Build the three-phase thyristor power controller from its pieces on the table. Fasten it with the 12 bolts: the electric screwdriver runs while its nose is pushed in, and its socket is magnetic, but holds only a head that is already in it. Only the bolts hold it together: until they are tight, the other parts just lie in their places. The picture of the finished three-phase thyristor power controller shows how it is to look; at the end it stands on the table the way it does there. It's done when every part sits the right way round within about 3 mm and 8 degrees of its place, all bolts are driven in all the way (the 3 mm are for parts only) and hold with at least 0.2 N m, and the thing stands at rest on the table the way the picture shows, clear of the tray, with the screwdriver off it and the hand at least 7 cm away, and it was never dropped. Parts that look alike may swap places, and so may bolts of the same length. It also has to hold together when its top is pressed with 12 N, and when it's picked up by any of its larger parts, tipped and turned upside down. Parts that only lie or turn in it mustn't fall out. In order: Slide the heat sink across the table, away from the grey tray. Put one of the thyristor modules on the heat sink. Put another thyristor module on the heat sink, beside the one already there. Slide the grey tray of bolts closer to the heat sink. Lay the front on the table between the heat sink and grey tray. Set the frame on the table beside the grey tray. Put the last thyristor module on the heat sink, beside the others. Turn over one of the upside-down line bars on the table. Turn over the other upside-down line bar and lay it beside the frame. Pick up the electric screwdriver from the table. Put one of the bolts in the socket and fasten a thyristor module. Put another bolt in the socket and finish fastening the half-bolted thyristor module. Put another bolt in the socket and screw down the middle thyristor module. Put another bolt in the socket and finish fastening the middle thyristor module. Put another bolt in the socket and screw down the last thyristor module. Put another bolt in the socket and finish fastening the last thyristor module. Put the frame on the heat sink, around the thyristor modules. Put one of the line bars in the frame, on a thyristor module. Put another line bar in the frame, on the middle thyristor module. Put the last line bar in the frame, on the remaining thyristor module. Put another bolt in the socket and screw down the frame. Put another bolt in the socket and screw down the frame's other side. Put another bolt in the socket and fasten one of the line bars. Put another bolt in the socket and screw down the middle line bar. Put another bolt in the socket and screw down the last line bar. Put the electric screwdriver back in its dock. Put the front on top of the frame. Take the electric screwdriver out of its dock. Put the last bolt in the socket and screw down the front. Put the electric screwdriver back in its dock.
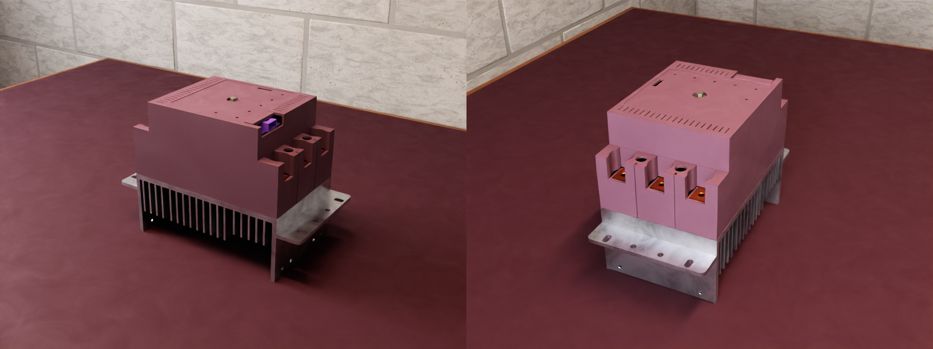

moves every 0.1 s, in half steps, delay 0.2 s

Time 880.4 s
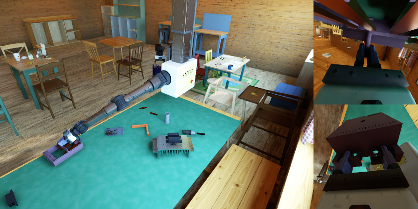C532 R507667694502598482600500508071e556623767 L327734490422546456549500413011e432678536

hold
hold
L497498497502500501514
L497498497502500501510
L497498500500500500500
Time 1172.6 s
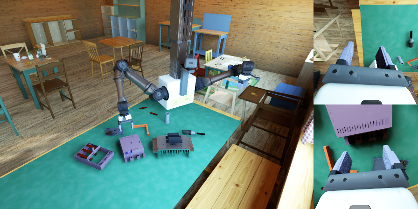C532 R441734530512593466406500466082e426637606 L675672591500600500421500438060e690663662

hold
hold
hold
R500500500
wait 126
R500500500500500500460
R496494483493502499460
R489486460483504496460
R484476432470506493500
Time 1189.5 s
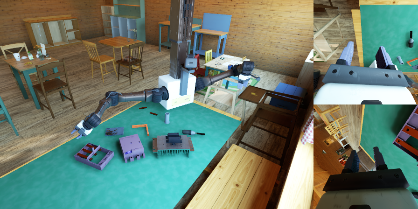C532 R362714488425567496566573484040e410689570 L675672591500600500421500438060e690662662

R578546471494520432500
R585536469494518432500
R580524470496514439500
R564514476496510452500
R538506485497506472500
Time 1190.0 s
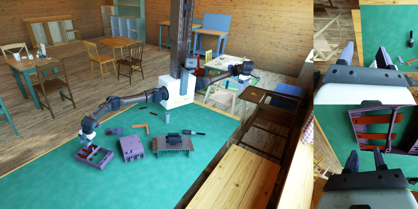C532 R378726482470595501589528465040e414693559 L675672591500600500421500438060e690662662

R515502494497502487500
R503502500500500497500
hold
R500500500
hold
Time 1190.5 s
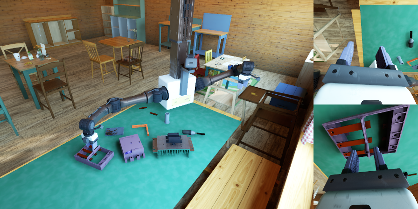C532 R389729478500600499591500459040e416693555 L675672591500600500421500438060e690662662

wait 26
R500504500
R500514500
R502528501
R503544500498500499500
R503552500
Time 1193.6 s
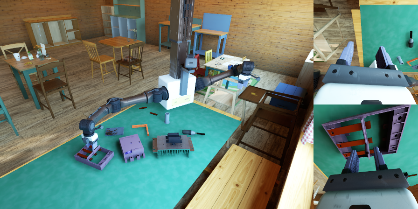C532 R389730478500600500591500459040e416694555 L675672591500600500421500438060e690662662

R501546498
R500534497
R500524497
R498518499
R500510500
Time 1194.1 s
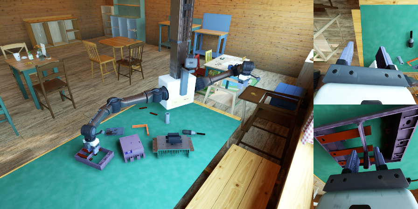C532 R390741478500600499591500459040e416694556 L675672591500600500421500438060e690662662

R500504500
hold
R500500500499500502460
hold
hold
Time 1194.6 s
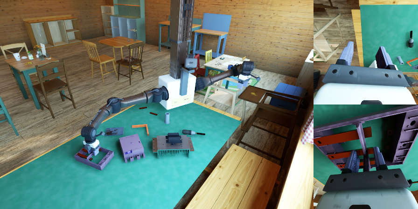C532 R390744478500600499591499459040e416694556 L675672591500600500421500438060e690662662

hold
hold
hold
hold
hold
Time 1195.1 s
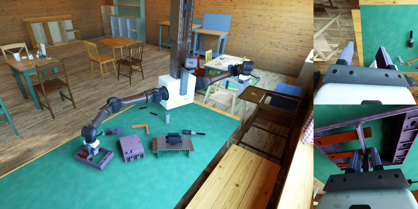C532 R390744478499600498591500459029e415694556 L675672591500600500421500438060e690662662

hold
hold
R500494500
R500472500
R498442499
R497412497
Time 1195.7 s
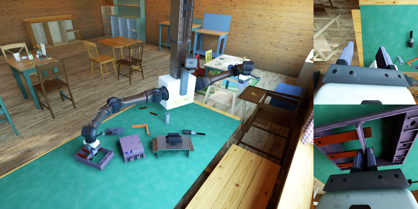C532 R390743478499600499591500459012e415694556 L675672591500600500421500438060e690662662

R495406496
R497438497
hold
hold
hold
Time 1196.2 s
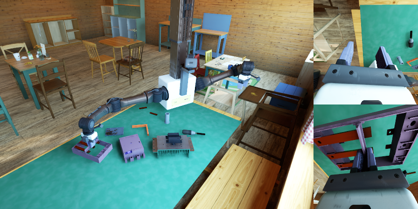C532 R389726478500600498591500459012e416693555 L675672591500600500421500438060e690662662

hold
hold
hold
R500496500
hold
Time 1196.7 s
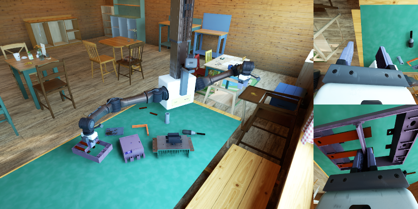C532 R390727478500600498591500459012e416693555 L675672591500600500421500438060e690662662

hold
hold
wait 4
R498492499 L498498499
R498484499 L498488499
R498472499e501480498 L498474499e500476500
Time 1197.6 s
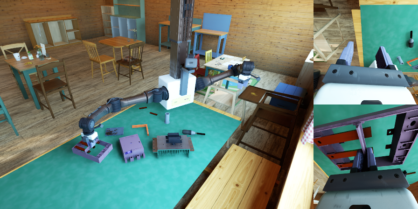C532 R390727478500600498591500459012e416693555 L675672591500600500421500438060e690662662

R500458500e500462500 L498462499e502460501
R500448500e500446500 L498452499e502448501
R498440499e500440500 L500446500e502442501
R498432499e501434498 L500436500e502434501
R498426499e500430500 L498432499e503428500
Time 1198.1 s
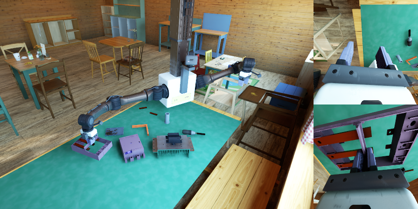C532 R390720478500600498591500459012e416686555 L675665591500600500421500438060e690655662

R498424499e500428500 L500430497e506424499
R498426499e498428499 L498430499e510424500
R500428497e497430500 L500432500e514426502
R498432499e497436500 L500438500e517428501
R498440499e496446502 L498446499e520436501
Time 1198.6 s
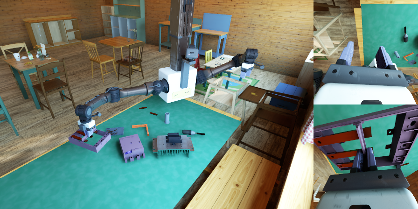C532 R390701478500600499591500459012e417668554 L675646591500600500421500438060e688638662

R500452500e494456501 L498456499e523446501
R500464500e494466501 L500468500e524456502
R500478500e494480501 L500482500e523470504
Le520484501
Re498500499
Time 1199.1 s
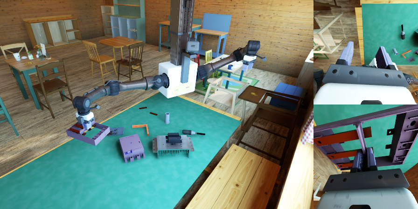C532 R390688478499600498591500459012e417655554 L675633591500600500421500438060e687625662

R497498500 Le507498501
Re501514496
Le506490502
Re500512497
Le506490502
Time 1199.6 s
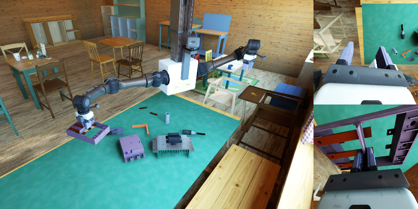C532 R390686478500600498591500459012e416652555 L675631591500600500421500438060e689623661

Re501514496
Le503492503
Re501514496
Le503492503
Re501512496
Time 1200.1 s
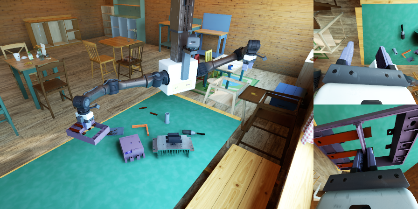C532 R390687478500600499591500459012e416653555 L675632591500600501421500438060e689624661

Le503492503
Re501514496
Le500492503
Re501514496
Le503492503
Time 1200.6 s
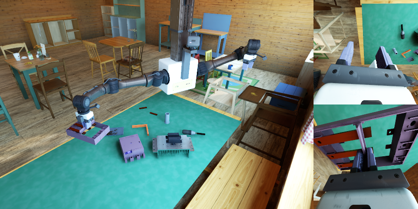C532 R390686478500600498591500459012e416652555 L675631591500600500421500438060e690623661

Re501510496
Le502494501
hold
L500498500500500500505
R516498500501492498500 L494508492499508502500
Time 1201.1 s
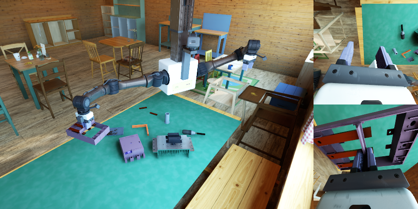C532 R390687478500600498591500459012e416654555 L675632591500600500421500438060e690624661

R540492505502478494500 L484504482497522503500e497488495
R569492508502462491500 L472506469495538506500
R590494510505450488500 L461508460492550509505e496486476
R603494510504444485500 L454512452491558511497
R610490508503442484500 L454510446490560509500
